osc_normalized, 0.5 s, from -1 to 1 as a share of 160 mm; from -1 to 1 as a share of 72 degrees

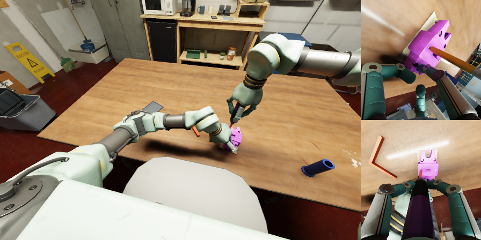R 474 -140 191, 1 -2 -100, -70 -72 1, 29, tips 0 -22 146, 19 11 146, -19 12 146. L 424 -145 61, 22 -58 -79, 85 -29 44, 9, tips 0 0 147, 16 -10 109, -16 -10 109. Base. Camera 100 16 567, 61 14 -78, 22 -98 0

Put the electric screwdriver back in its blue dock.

[0.004, -0.001, 0.049, 0.000, 0.000, 0.000, 0.80, 0.000, 0.000, 0.000, 0.000, 0.000, 0.000, 0.000, 0.000, 0.000, 0.000, 0.000, 0.000, 0.000, 0.000, 0.000, 0.85, 0.000, -0.008, 0.003, 0.000, 0.000, 0.000, 0.000, 0.000, 0.000, 0.000, 0.000, 0.000]
